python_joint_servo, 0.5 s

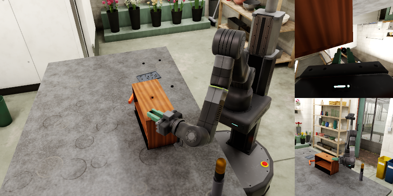R joints -11 51 89 -80 97 -39, 595 -129 208, -1 -100 -3, 100 -1 1, 17. Torso joints 355. Base. Camera 1143 447 867, -55 -60 -59, -69 72 -8
arm.servo_j([-0.191, 0.893, 1.552, -1.390, 1.686, -0.677])
arm.gripper.move(0.017)
torso.move(0.355)
base.move(0.000, 0.000, 0.000)

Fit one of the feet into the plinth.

arm.servo_j([-0.181, 0.929, 1.550, -1.404, 1.695, -0.654])
arm.gripper.move(0.000)
